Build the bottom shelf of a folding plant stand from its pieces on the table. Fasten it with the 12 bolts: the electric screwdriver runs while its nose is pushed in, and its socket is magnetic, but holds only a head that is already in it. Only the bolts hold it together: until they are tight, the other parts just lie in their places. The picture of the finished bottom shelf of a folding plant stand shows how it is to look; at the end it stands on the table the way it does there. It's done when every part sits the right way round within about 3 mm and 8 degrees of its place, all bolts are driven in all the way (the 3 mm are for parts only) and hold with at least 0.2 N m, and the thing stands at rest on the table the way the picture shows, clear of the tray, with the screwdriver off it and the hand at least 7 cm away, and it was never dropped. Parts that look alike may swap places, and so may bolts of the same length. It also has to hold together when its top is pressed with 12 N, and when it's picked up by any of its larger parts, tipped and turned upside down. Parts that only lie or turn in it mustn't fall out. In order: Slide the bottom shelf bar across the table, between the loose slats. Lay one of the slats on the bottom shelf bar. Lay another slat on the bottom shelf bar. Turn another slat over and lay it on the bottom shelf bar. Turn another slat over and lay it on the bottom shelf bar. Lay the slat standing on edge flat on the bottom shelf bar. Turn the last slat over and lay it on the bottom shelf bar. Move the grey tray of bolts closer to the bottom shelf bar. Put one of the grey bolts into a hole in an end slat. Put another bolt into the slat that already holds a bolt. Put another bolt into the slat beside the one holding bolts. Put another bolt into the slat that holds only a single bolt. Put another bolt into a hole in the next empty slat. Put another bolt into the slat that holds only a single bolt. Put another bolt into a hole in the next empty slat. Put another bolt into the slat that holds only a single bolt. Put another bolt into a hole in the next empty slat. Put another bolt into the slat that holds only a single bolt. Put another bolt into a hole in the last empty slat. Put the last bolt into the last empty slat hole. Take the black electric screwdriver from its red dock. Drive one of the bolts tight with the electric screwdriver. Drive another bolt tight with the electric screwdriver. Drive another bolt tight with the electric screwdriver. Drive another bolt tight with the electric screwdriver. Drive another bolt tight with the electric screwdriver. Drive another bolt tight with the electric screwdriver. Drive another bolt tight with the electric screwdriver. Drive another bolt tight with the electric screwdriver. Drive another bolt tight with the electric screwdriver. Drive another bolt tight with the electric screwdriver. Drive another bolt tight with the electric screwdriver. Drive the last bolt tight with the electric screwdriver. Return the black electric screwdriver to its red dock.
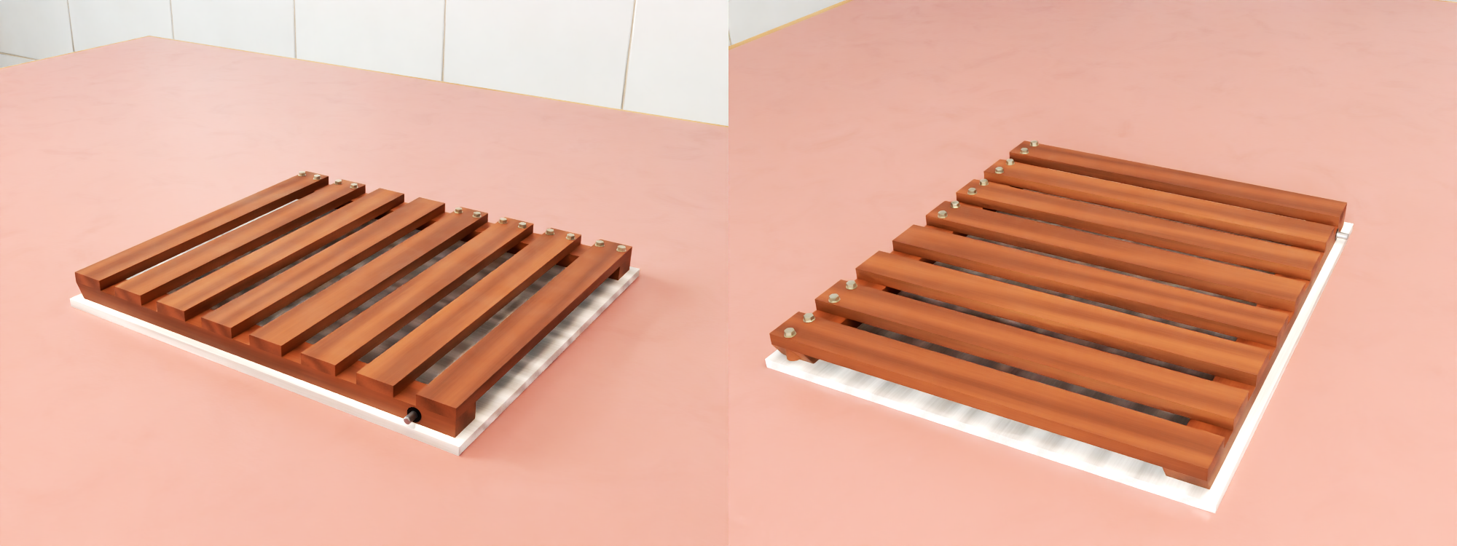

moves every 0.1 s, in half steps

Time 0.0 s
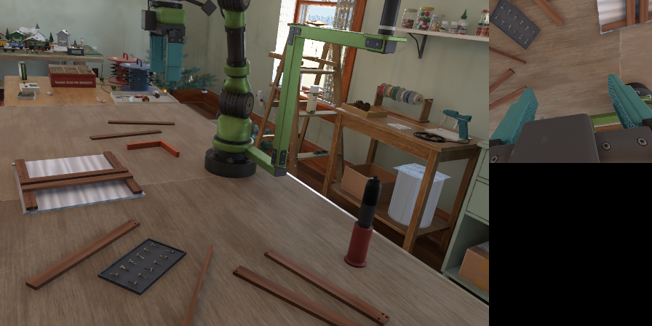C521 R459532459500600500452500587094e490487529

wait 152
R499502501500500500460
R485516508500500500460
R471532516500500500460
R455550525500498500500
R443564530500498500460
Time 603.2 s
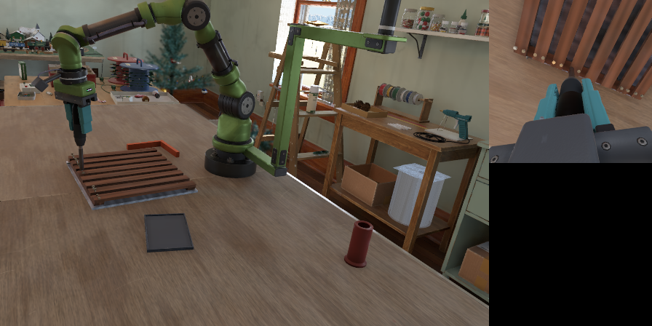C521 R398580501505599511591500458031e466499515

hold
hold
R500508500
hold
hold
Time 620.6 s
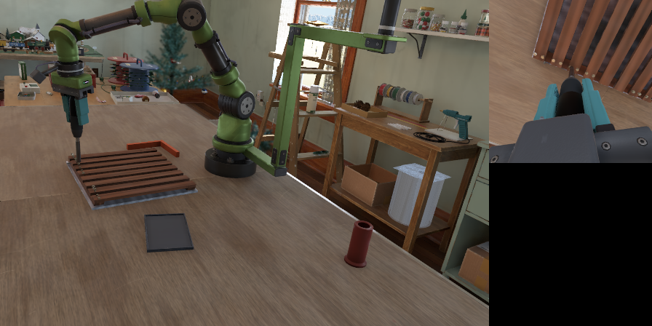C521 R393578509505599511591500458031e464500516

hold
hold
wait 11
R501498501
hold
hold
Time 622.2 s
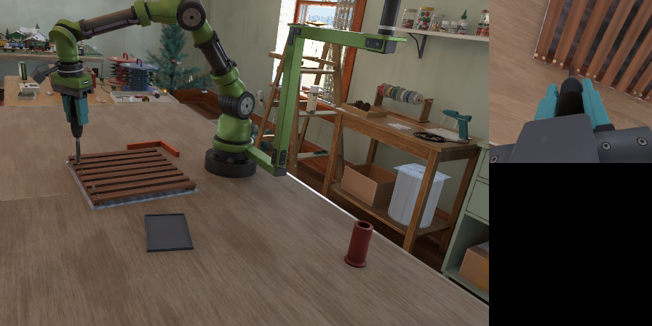C521 R393578510505599511591500458031e464500517

R500502500
R500504500
hold
R499502499
hold
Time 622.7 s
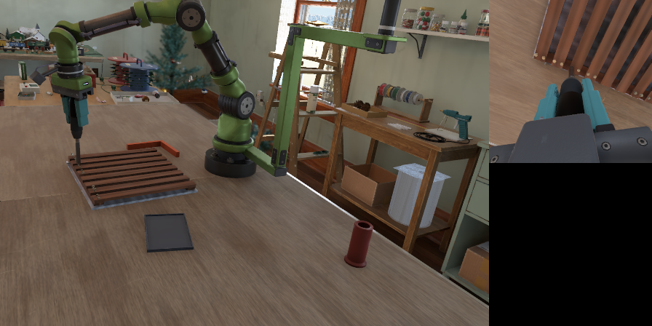C521 R393579510505599511591500458031e464500516

hold
hold
hold
hold
hold
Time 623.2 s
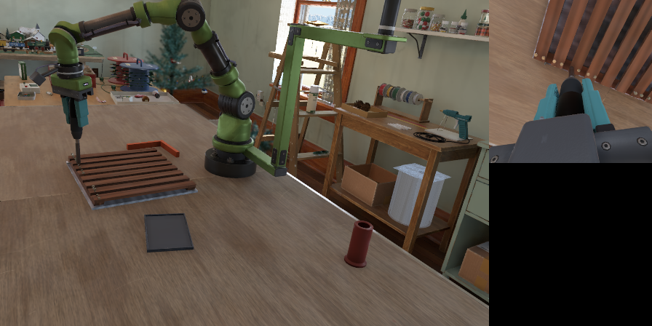C521 R393579510505599511591500458031e464500516

hold
hold
hold
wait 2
R500502500
R500504500
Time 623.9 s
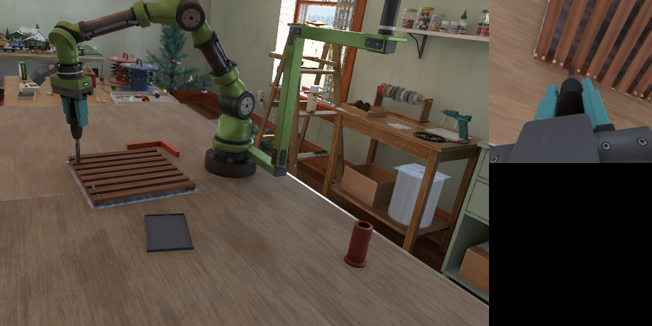C521 R393579510505599511591500458031e464500516

R500506500
R500506500
R500508500
R500508500
hold
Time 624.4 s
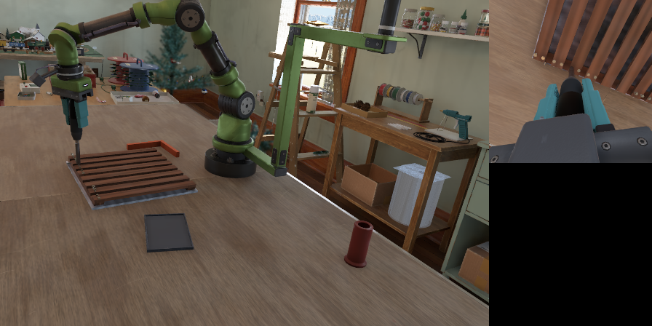C521 R393580509505599511591500458031e463500516

hold
hold
hold
hold
R500508500
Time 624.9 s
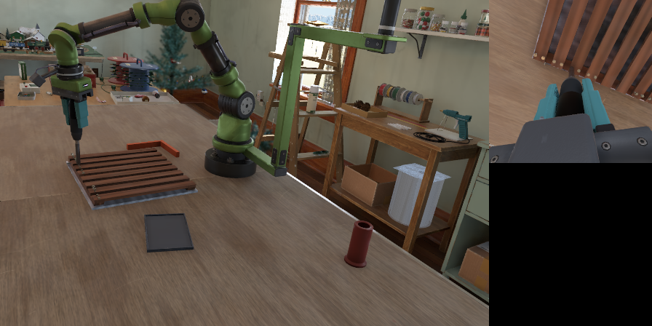C521 R393580509505599511591500458031e463500516

hold
R501510501
R501510501
R500510500
R500510500
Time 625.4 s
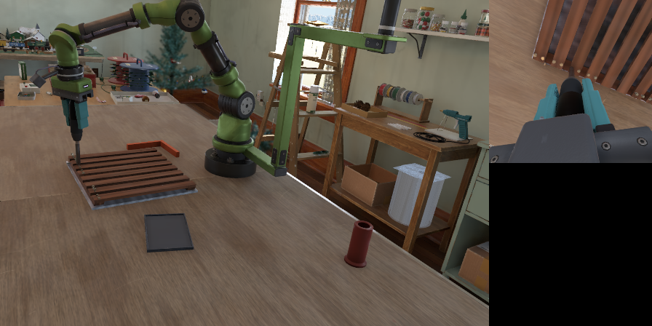C521 R393580510505599511591500458031e463500516

hold
hold
hold
R500510500
hold
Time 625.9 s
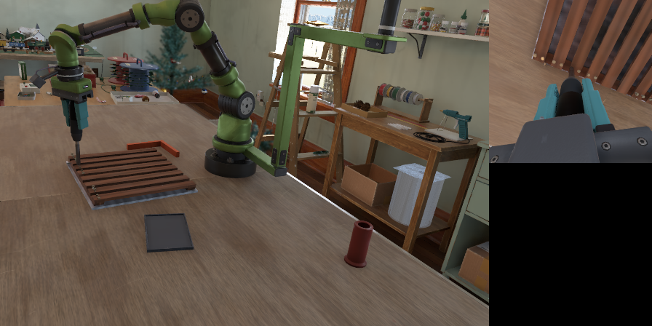C521 R393581510505599511591500458031e463501516

hold
hold
hold
hold
R501510501
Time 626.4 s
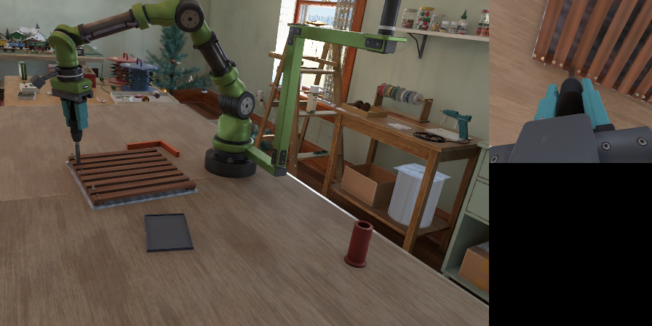C521 R393581510505599511591500458031e463501516

hold
hold
hold
R500510500
hold
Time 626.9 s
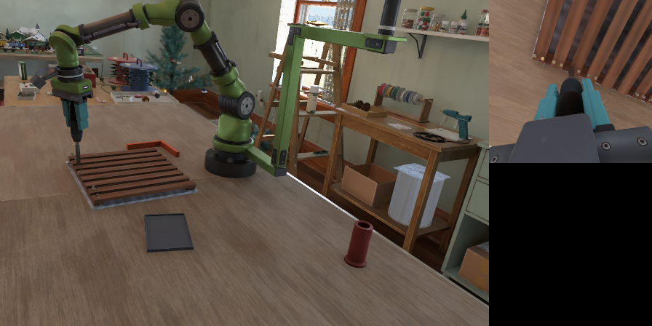C521 R393581510505599511591500458031e463501516

hold
hold
hold
R501510501
hold
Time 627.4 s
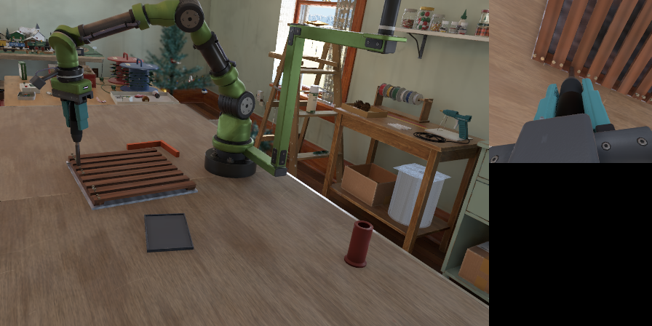C521 R393581510505599511591500458031e463501516

hold
hold
hold
R500510500
hold
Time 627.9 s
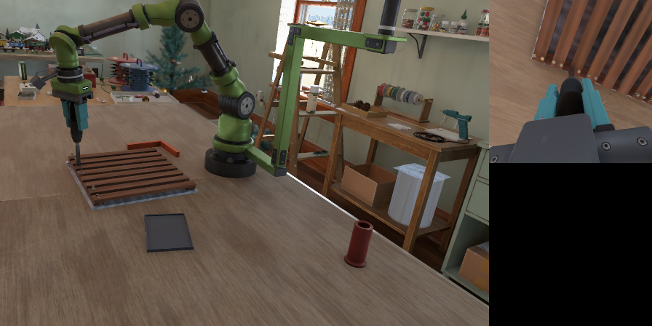C521 R393581509505599511591500458031e463501516

hold
hold
R501510501
hold
hold
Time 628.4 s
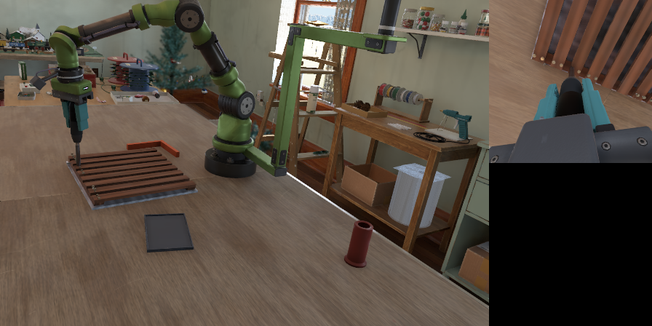C521 R393582510505599511591500458031e463501516

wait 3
R500508500
R500502500500496500500
R500498500500494500500
R503492500
R501488501
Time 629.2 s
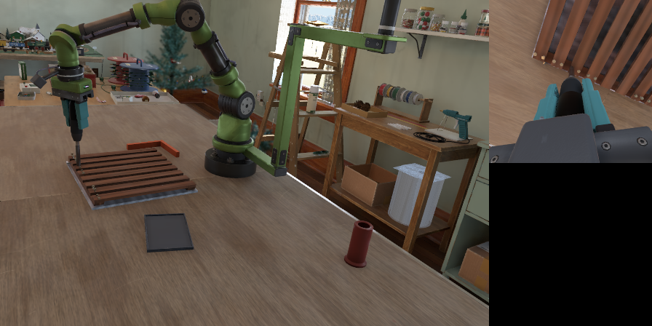C521 R393580510504599511592500461031e463500516

R497482506500504500500
R494480511500506500500
R488488516500504500500
R486496521
R489500518
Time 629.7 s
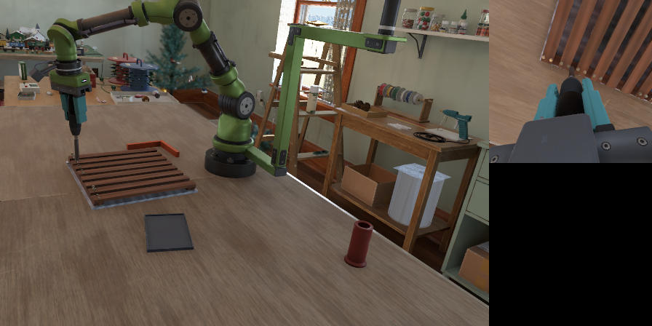C521 R390578513505599511591500458031e462500517

R492500512
hold
R499498501
hold
hold
Re502504490
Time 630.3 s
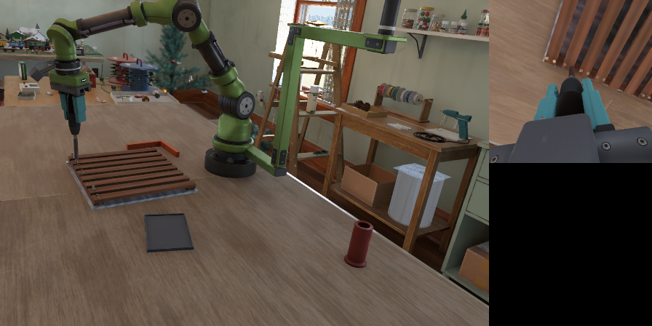C521 R389578514505599511591500458031e461501518

hold
hold
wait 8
R501500501
R501502501
R500504500
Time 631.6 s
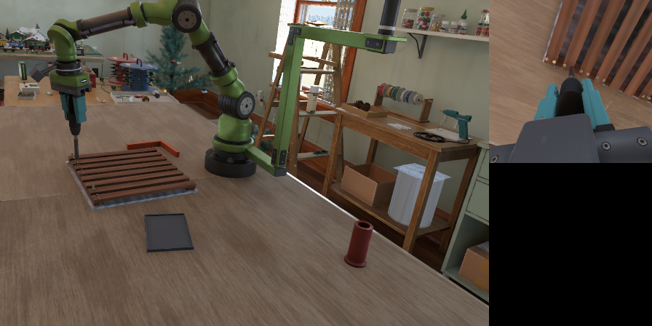C521 R390578515505599511591500458031e462501517

R499504499
hold
R499500499
hold
hold
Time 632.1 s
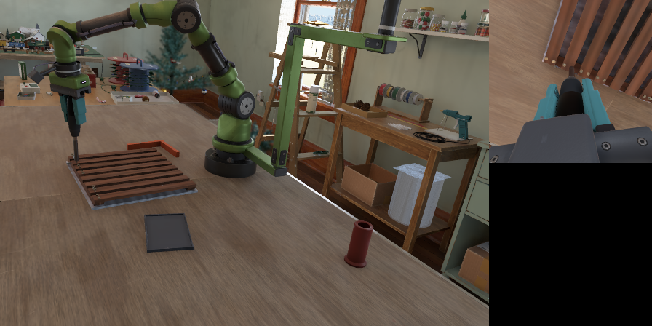C521 R389579514505599511591500458031e461501516

hold
hold
hold
hold
hold
hold
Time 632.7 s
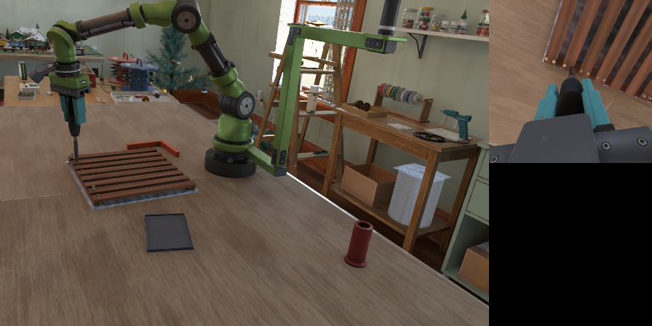C521 R389579514505599511591500458031e461501516

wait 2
R501498501
R501500501
R501502501
R500504500
R500506500
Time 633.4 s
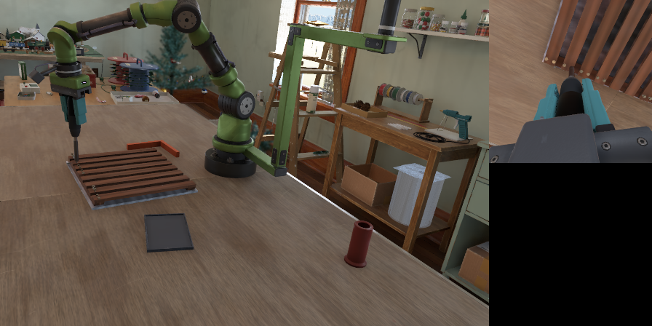C521 R389579515505599511591500458031e461501516

R500508500
R501510501
R501510501
hold
hold
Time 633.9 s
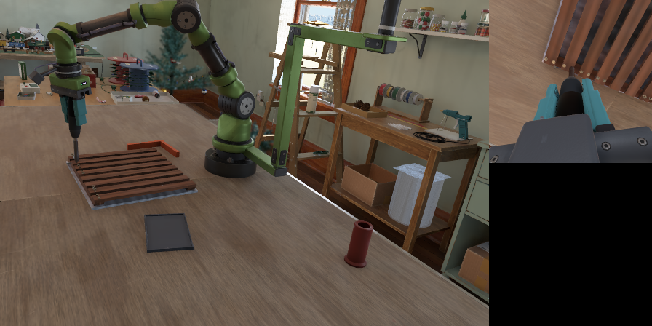C521 R389580515505599510591500458031e461501516

hold
hold
hold
hold
hold
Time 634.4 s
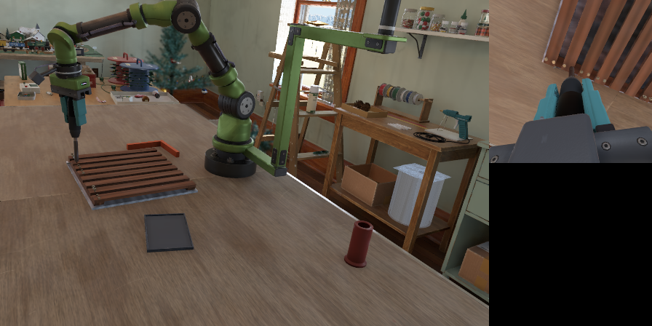C521 R389580515505599510591500458031e461501516

hold
hold
hold
hold
hold
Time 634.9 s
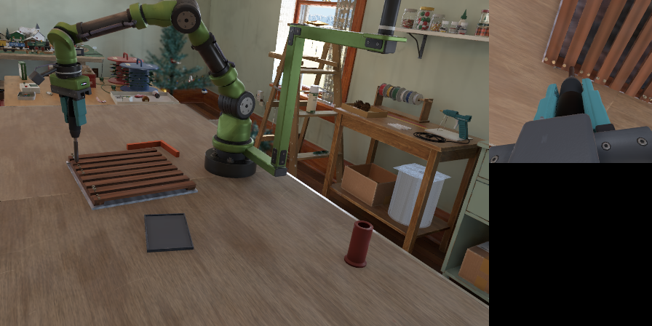C521 R389580515505599510591500458031e461501516

hold
hold
R500508500
hold
R501510501
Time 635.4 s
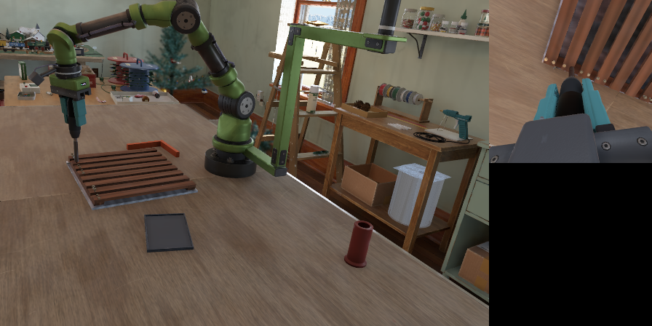C521 R389580515505599511591500458031e461502516

hold
hold
R500508500
hold
hold
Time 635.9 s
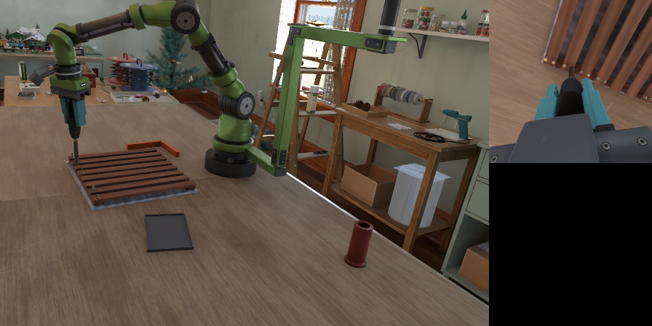C521 R389580515505599511591500458031e461502516

R501508501
hold
R501508501
hold
hold
